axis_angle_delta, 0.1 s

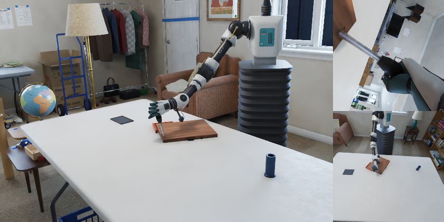R 497 -682 141, 4 -97 -26, 99 1 15, 0, tips 34 66 101, 20 38 68, 6 37 68, -9 34 62, -23 34 56. Base. Camera 2206 -254 692, -94 -17 -29, -17 98 -4

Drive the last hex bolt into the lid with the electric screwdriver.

position: -0.5 -1.1 -1.1; rotation: 0.90 -0.44 0.00 6.6; thumb: -0.2 0.4 -0.3; index: 0.1 0.8 -1.1; middle: 0.0 0.9 -1.1; ring: 0.0 0.9 -1.0; little: 0.0 0.9 -0.5
base: 0.0 0.0 0.0
